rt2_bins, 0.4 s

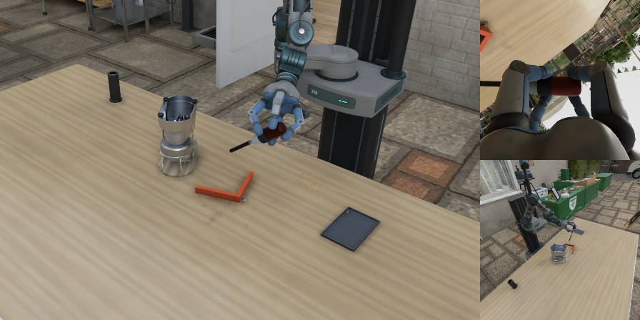R 653 124 218, 85 34 -39, 34 20 92, 47, tips 0 -32 156, 31 0 156, 0 34 155, -33 0 156. Base. Camera 1651 741 888, -68 -49 -54, -60 80 3

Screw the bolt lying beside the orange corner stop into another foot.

0 122 182 79 82 136 172 204 128 128 128 128 128 128 128 128 128 128 128 128 128 128 128
